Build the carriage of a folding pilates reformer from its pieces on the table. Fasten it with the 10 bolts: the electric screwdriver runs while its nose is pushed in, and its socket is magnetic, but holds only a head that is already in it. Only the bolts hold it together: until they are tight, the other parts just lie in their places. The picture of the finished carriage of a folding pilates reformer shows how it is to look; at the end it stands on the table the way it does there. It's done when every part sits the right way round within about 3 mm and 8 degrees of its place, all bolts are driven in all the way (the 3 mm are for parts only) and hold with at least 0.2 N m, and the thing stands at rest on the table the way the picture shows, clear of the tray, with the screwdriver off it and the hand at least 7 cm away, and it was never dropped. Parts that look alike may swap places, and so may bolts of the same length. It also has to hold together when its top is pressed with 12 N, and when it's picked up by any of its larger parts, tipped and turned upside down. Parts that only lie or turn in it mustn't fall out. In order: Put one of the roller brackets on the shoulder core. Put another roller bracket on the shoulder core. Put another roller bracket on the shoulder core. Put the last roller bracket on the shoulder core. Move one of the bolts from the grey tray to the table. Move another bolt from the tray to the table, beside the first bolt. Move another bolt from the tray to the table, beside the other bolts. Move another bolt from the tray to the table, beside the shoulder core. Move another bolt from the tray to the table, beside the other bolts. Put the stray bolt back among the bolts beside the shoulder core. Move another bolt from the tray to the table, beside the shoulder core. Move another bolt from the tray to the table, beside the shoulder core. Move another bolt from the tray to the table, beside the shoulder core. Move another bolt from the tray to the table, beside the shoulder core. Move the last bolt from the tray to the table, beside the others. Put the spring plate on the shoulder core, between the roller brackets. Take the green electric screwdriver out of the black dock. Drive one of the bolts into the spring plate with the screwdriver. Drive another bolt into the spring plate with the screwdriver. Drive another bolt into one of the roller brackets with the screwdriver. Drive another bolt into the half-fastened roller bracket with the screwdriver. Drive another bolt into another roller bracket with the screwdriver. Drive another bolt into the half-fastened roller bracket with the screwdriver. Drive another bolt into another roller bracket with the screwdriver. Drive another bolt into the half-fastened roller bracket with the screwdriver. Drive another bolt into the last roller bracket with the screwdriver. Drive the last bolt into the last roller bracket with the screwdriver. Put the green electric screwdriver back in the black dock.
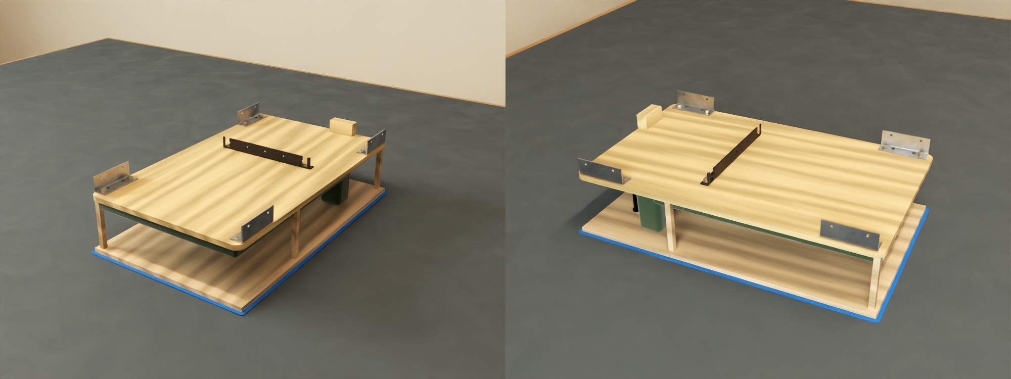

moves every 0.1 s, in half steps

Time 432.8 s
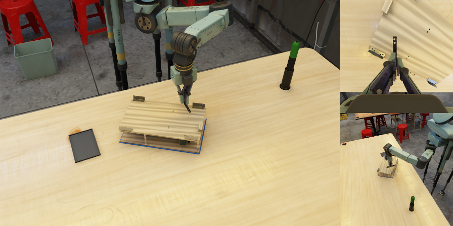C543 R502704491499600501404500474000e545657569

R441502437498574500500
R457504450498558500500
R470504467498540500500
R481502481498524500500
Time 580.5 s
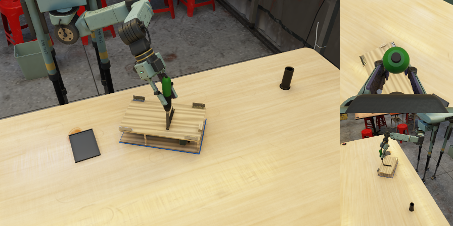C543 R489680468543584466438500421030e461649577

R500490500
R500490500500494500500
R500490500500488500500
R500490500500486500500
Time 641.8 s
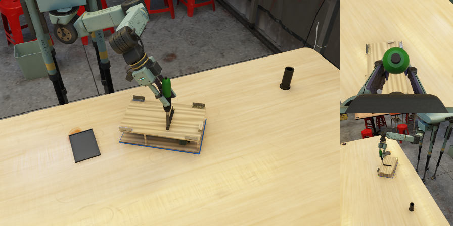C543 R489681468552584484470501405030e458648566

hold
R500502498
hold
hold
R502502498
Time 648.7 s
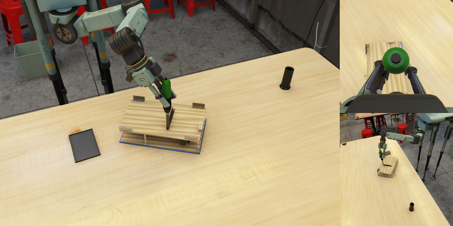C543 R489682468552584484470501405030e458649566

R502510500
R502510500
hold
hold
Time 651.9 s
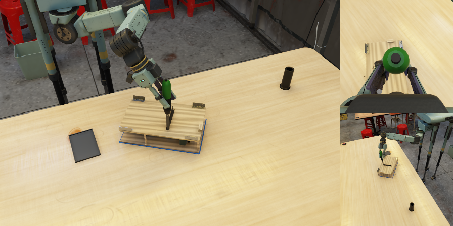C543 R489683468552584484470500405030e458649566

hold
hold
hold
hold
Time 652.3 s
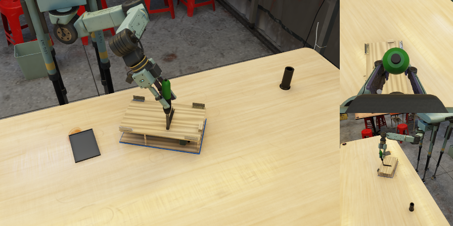C543 R489683468552584484470500405030e458649566

hold
hold
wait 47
R502508500
R502506500
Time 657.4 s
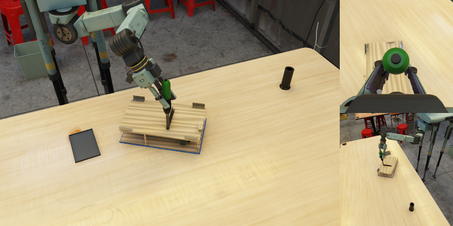C543 R489683468552584484470500405030e458649566

R502500500
R500494498
R500482498
R500470498
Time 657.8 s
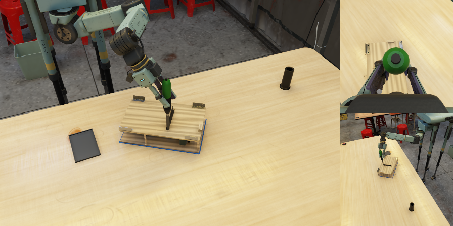C543 R489682467552584484470501405030e458648566

R499454508496496503500
R502452524492492503500
R506464550487486508500
R504478572484478515500
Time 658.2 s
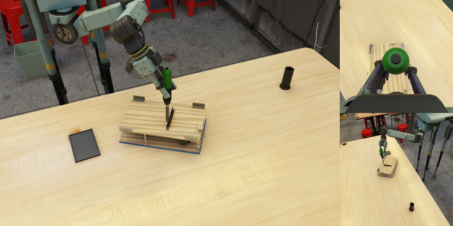C543 R490674472550585483475495403030e458645570

R504492597479470522500
R502504607476464526500
R502512617474460529500e522536616
R498514618474458529500
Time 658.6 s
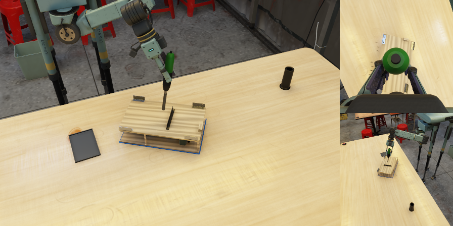C543 R490674493540589479501477403030e462649591

R494514621477458530500
R492514623479456532500
R489514617481458532500
R485520614481456532500
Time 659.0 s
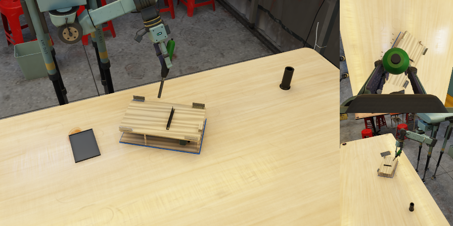C543 R489676518528592474535465413030e462657615

R480526609483456533500
R475532606484456535500
R473546590486456535500
R468566576486454537500
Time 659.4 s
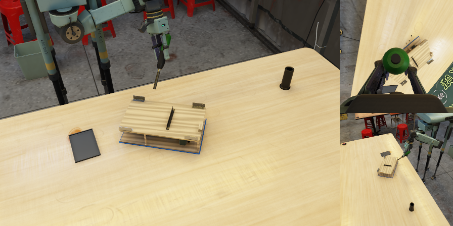C543 R484683539515594469567467434030e456668635

R461584559488454539500
R455598546490454538500
R453594532492458536500
R455582524495464531500
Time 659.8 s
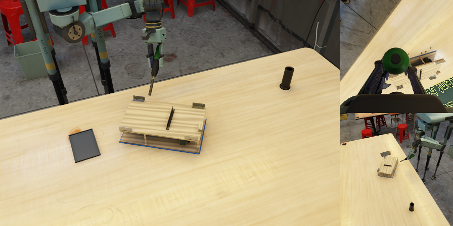C543 R476702549502593465591484462030e449684648

R467560518498474523500
R480544512498484514500
R491526508499492506500
R496512503
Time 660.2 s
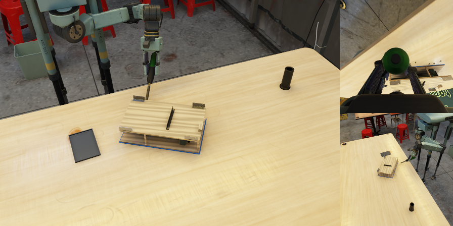C543 R471712551496593463597494475030e444691652

R498502500
hold
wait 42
R500498498
R497496494500500502500
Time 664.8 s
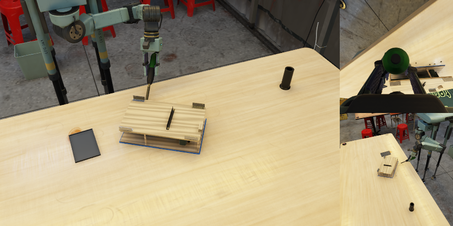C543 R471713551496593463597494474030e444691652

R496496490
R496498489
R496502487
R495502485
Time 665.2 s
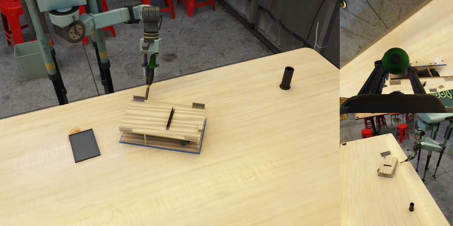C543 R470713549495593463597495475030e446691650

R495502485
R497500484
R498498486
R498496486
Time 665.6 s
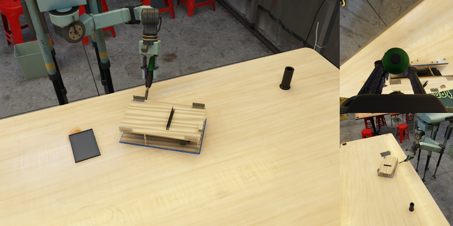C543 R469713545495593463597495474030e448690648

R498498486498502498500
R498500488497504494500
R499500494496510487500
R497500496494516479500
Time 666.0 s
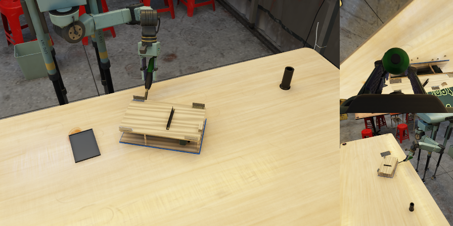C543 R469713543498593462595490471030e448691647

R498500498493520471500
R500500498493520471500
R500500498494514479500
R500502498
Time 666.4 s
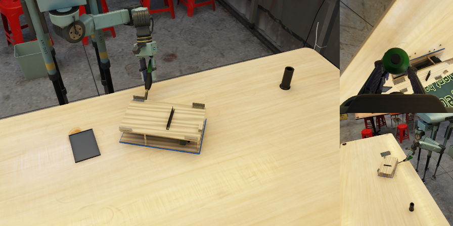C543 R469714543510590458587472461030e445694650

R500502500499498506500
R500504502501488520500
R500504502501480532500
R501504504504474538500
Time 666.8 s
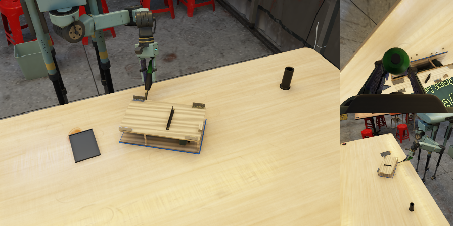C543 R469715543502591458593483467030e446694649

R501502504505470542500
R501500504507470543500
R500498500509470543500
R500496498511470543500
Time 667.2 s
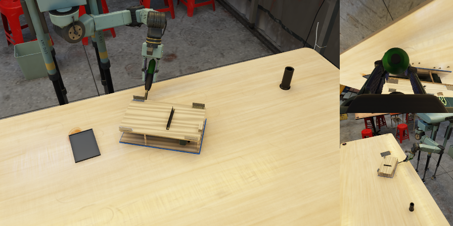C543 R469715543483591461598513487030e449692646

R497496496513472538500
R499494496512476536500
R501494496511482527500
R501496496509488519500
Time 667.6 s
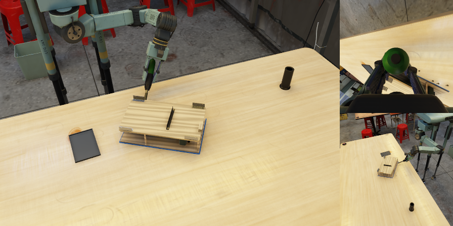C543 R469714542466587465592538506030e452690641

R500498498504492510500
R500498498500498502500
R500500498499504494500
R498500498498508486500
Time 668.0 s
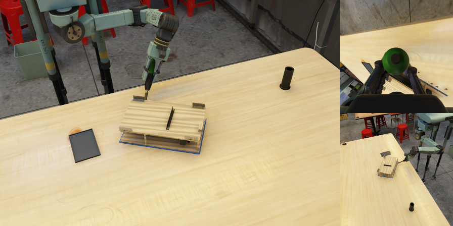C543 R469714542464587466591541509030e453689640

R498500498494514479500
R497502496492518475500
R499500496493522471500
R499498496493522469500
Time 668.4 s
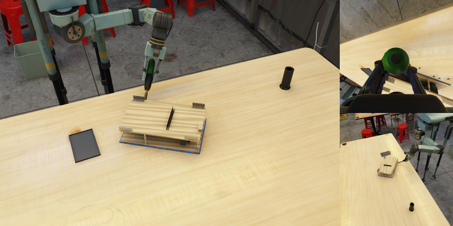C543 R468714542475590465597525496030e452690642

R500498498493522471500
R500498500496520474500
R500494502501514480500
R499488504504510485500e504490497
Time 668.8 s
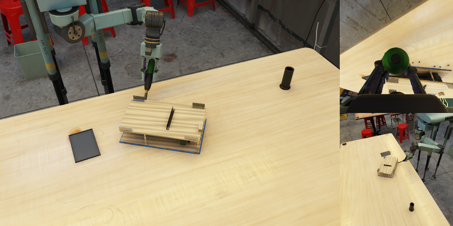C543 R468714542487593464598508484030e451689644

R497480507510510488500
R495472505514510487500
R492466503518508487500
R490470502518506487500
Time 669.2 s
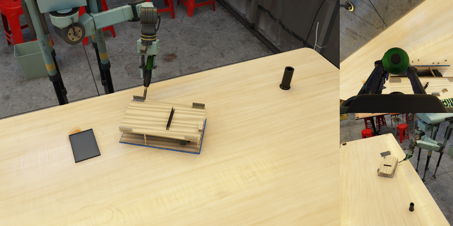C543 R467709543495597474597499477030e453682641

R492476499516506489500
R494484499511504492500
hold
R500496500
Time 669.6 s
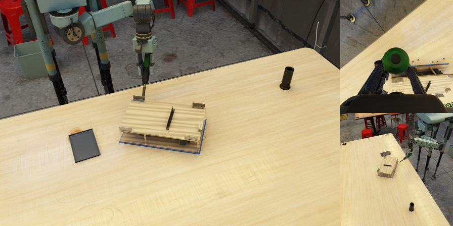C543 R466705543500598483596495474030e455675638

hold
hold
hold
hold
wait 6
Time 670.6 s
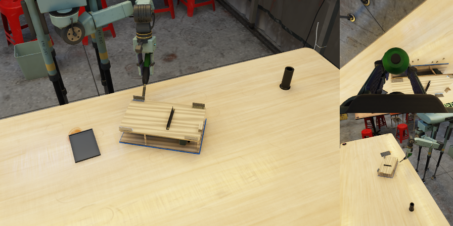C543 R466705543500598482596496474030e455675638

hold
hold
hold
hold
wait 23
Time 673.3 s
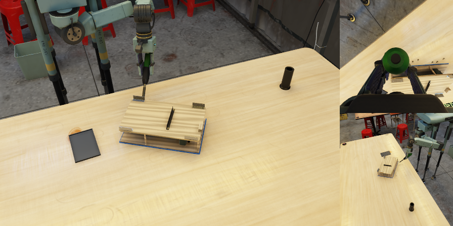C543 R466705543500598482596496474030e455675638

hold
hold
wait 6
R500496502
R500490500500504498500
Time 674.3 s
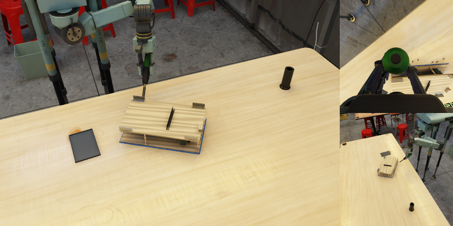C543 R466705543500598482596496474030e455675638

R500482498501508496500
R503470493502520489500e499466494
R508454488501534482500e495442495
R511436480504552473500
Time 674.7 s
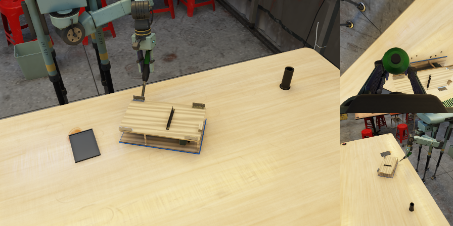C543 R467700542505598483591489460030e455668637

R513422471508568464500e503438471
R508416464513578457500e495416468
R501410459517582455500
R491412449521584454500
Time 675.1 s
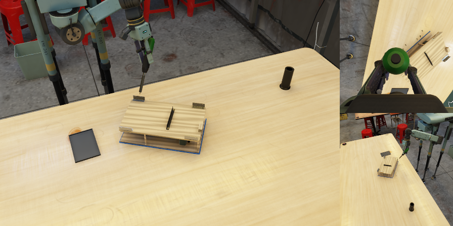C543 R469682535524596484552473419030e454653630

R481432438525578457500
R472448428528572459500e509452421
R458466422528566461500e517472408
R453484427527556467500e520490405
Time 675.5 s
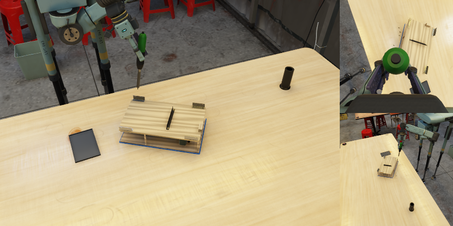C543 R463671521543589485497485401030e457644614

R455500437522544474500
R461508452517532481500
R473512472510520488500
R486514488505508495500
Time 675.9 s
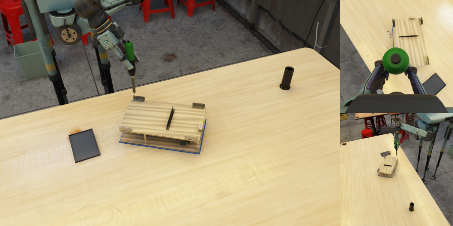C543 R455673510552584484472500404030e458641601

R495514497
R498510500
hold
R500502502
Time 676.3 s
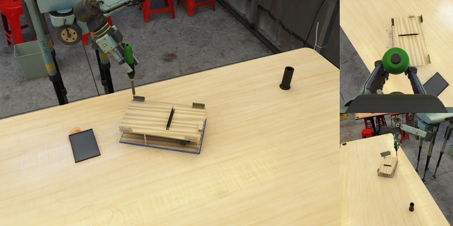C543 R455675510553584485471501404030e458641600

R500500500
R500500500500502500500
Re504508497
hold
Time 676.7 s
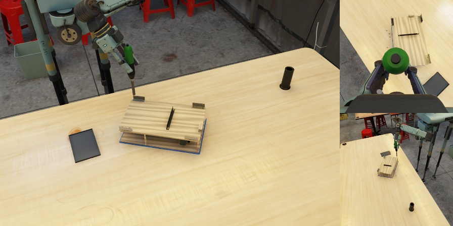C543 R455675510553584484470501405030e458642601

hold
hold
hold
hold
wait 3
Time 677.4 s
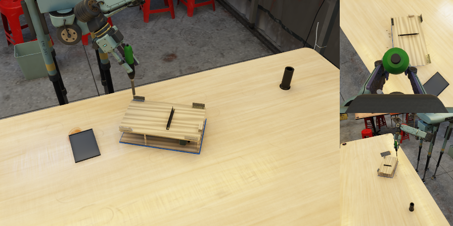C543 R455675510552584484470501405030e459642600

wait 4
R498500500
R498504498
R497508496
R497510496
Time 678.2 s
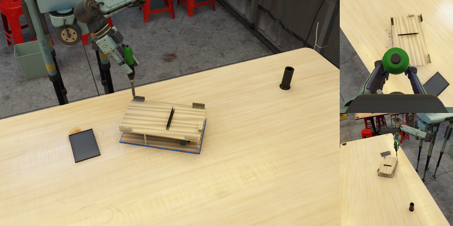C543 R454676509552584484470501405030e459643600

R498510498
R498508500
R498506502
R501506504
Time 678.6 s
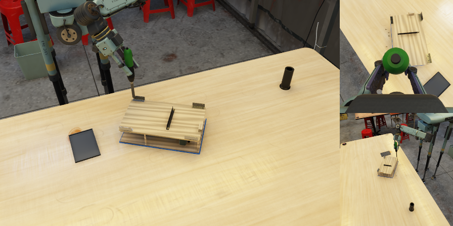C543 R454678509553584484470501405030e459643600

R501504504
hold
hold
R498498502
hold
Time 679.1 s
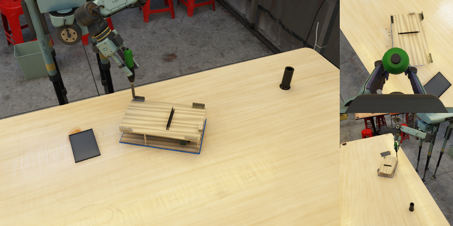C543 R454679510552584484470501405030e459644600

hold
R500498500
hold
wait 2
R500500500
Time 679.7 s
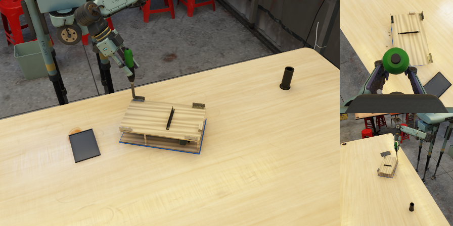C543 R454679510552584484470501405030e459644601

R500502500
R500504498
hold
R498504500
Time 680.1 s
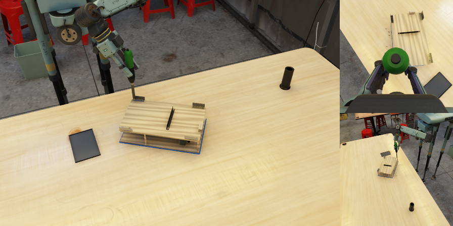C543 R454680510552584484470501405030e459644600

R498504502
R500506502
R502504500
R502504500
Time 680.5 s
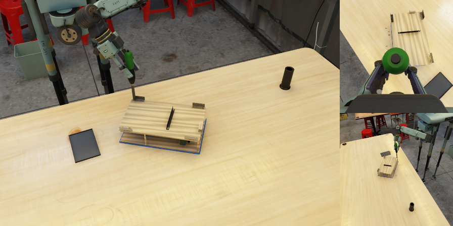C543 R454681510552584484470501405030e460645601

R500502500
R500498500
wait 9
R500500500
R500502500
hold
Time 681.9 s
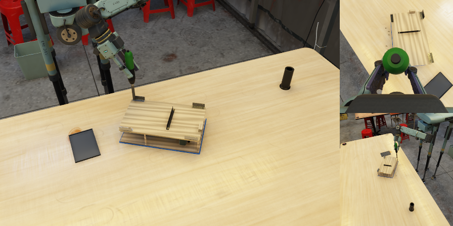C543 R454681510552584484470501405030e460645600

R500504500
R500508500
R500510500
R502510500
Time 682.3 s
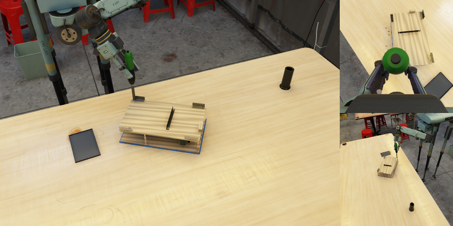C543 R454682510553584484470501405030e460645600

R502510498
hold
R500508500
R500508500
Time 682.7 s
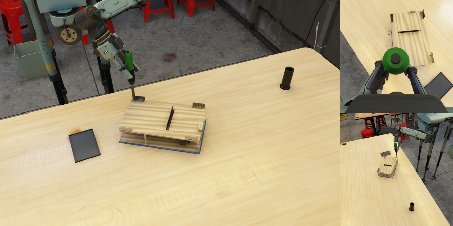C543 R454682510553583484470501405030e460645600

R500510500
hold
hold
hold
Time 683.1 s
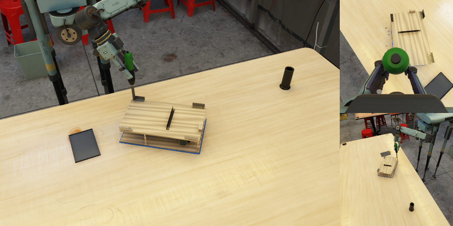C543 R454683510553583484470501405030e460645600

R502510498
hold
hold
hold
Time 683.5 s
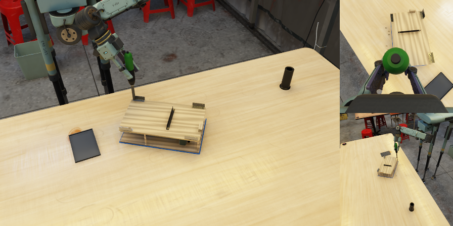C543 R454683510553583484470501405030e460645600

hold
hold
R502510500
hold
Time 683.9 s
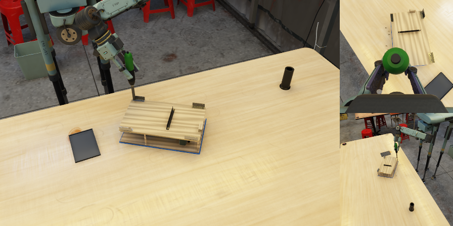C543 R454683510553583484470501405030e460645600

hold
hold
hold
hold
